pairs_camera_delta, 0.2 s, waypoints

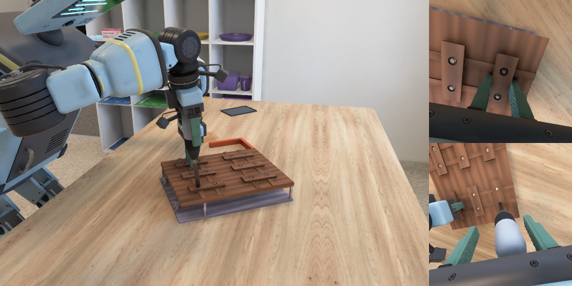R -54 -24 868, 10 87 49, 32 44 -84, 75. L -69 53 1080, 1 93 36, -32 -34 88, 29. Base. Camera 1286, -1 -93 -38

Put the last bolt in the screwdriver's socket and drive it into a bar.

R: position x=-1 y=+4 z=-1 rotation rx=+0.8 ry=+0.7 rz=+0.2 grip=-6 | L: position x=+1 y=+1 z=+0 rotation rx=-0.2 ry=+0.5 rz=+0.0 grip=-29 | base forward=+0 left=+0 turn_left=+0.0
